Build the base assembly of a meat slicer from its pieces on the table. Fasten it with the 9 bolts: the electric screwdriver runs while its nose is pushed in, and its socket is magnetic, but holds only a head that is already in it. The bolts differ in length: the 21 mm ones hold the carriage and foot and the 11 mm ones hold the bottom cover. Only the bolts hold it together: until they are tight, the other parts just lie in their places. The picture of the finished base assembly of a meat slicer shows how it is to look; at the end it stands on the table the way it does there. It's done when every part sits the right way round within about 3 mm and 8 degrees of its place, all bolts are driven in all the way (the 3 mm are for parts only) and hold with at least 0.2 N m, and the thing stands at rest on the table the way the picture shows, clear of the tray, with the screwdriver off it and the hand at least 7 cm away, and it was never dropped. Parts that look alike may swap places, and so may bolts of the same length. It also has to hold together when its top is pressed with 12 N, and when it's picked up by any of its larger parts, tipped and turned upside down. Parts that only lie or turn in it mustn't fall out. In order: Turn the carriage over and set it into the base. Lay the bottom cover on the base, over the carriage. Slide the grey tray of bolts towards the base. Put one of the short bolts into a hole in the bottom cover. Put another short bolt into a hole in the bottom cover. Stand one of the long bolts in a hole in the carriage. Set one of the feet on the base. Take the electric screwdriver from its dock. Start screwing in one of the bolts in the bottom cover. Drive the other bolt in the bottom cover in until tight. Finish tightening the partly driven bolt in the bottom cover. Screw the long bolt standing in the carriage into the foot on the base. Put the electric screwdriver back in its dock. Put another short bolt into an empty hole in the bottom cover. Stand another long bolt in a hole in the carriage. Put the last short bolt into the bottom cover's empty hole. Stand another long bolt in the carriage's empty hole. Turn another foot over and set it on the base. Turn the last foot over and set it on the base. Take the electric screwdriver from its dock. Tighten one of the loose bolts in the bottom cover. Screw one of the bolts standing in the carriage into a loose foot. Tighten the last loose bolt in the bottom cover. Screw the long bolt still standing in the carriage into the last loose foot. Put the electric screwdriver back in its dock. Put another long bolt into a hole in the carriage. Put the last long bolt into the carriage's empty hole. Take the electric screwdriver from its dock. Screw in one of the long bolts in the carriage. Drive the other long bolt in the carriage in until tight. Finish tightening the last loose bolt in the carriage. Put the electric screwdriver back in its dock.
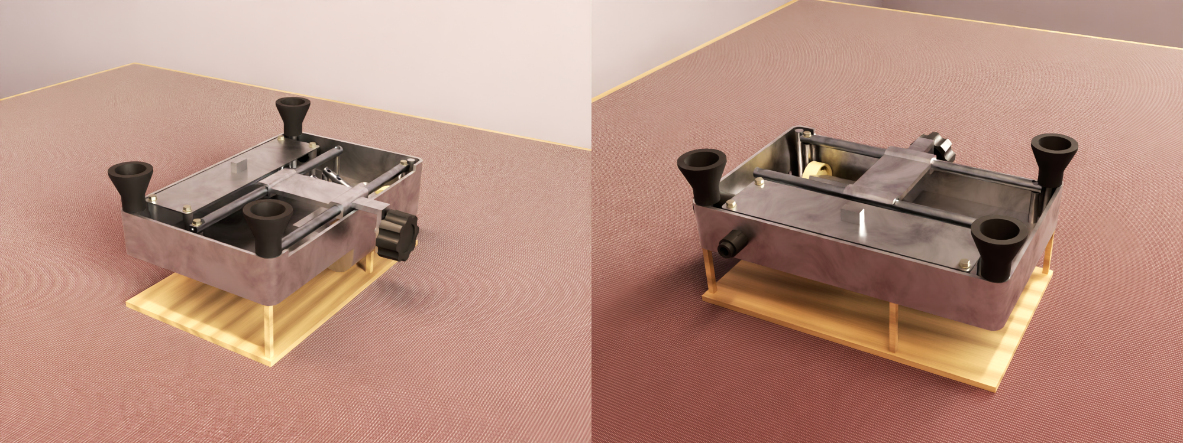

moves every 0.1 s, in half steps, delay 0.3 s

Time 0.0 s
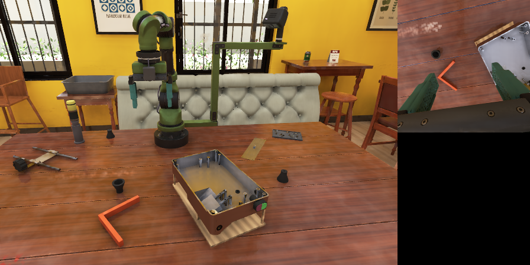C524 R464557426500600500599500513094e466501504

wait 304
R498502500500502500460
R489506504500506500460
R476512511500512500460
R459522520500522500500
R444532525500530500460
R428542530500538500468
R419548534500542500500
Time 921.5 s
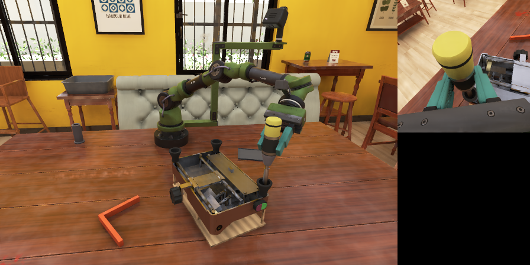C524 R544570381450556434421501561037e521539477

R502510500
R502510502
R503510504
hold
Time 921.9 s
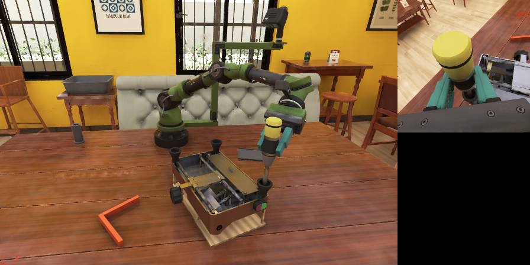C524 R544570380449555434421500561037e521540476

R499510504
R499510504
R496512503
R496510501
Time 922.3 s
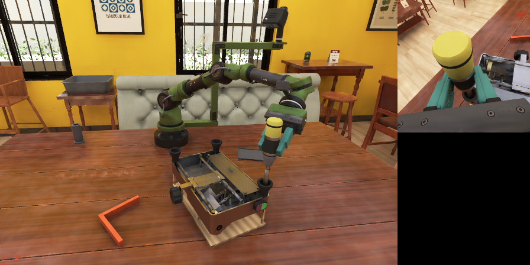C524 R544570380449555434421500561037e522540477

hold
R500512500502502500500
R502512500
hold
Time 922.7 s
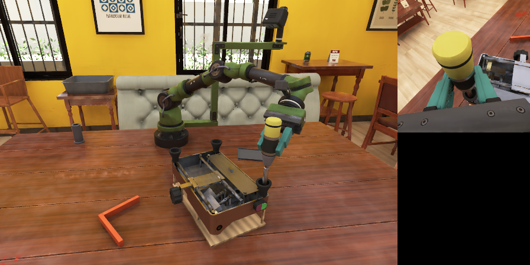C524 R544570381450555433421501561037e521539477

hold
hold
hold
R500510500
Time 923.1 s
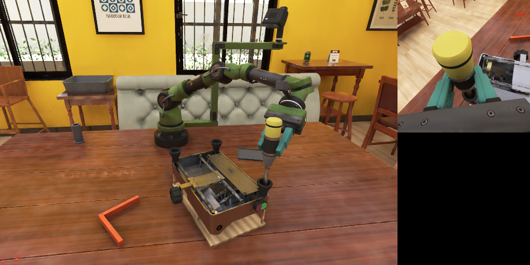C524 R544570380449555434421501561037e522540477

R500506500
R500498500
R500492498
R498486498
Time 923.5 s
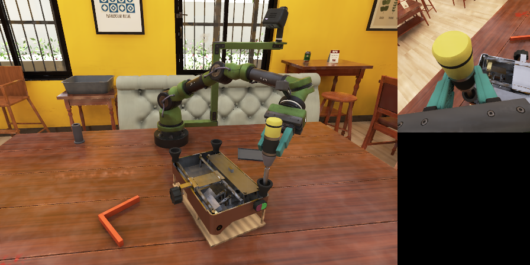C524 R544570380449555434421501561037e522540477

R500484498
hold
R500500500
R500504500
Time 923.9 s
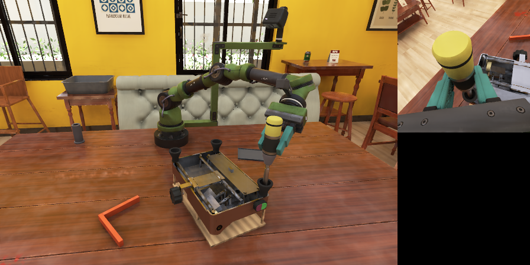C524 R544568380449556435421500562037e521540476

R502504500
R502506500
R500506500
R498506502
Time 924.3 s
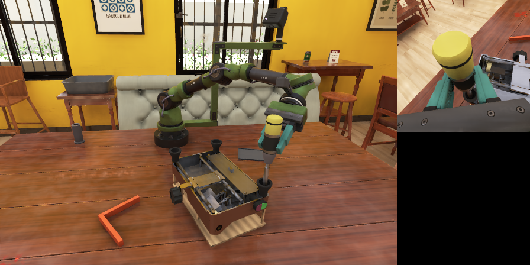C524 R544568380449556435421500562037e521540476

R501510504
R500512502
hold
hold
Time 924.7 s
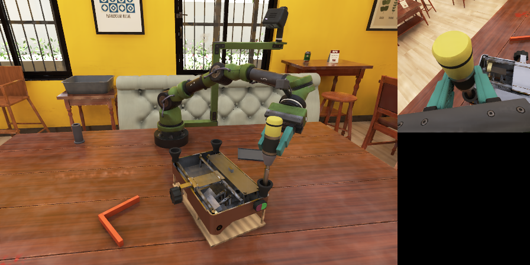C524 R544569380449555434421501561037e522540476

R500510502
hold
R500510502
R498510502
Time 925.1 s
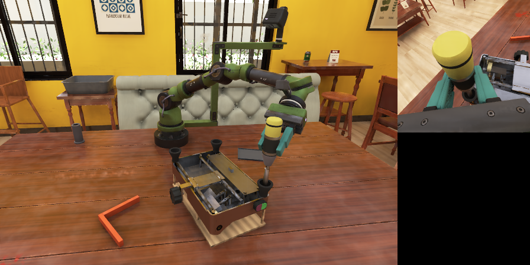C524 R544569380449555434421501561037e522540476

hold
R498512500
hold
R498510498
